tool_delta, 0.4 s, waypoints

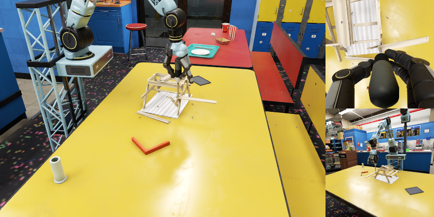R 67 486 1213, 4 100 4, 87 -2 -50, 24, tips 0 -21 175, 30 20 177, 0 27 177, -30 95 176. Base. Camera 729, 0 49 87, 100 1 0

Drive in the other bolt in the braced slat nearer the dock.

R499503500502500467485t500524490i500481492m500478492 B500500500
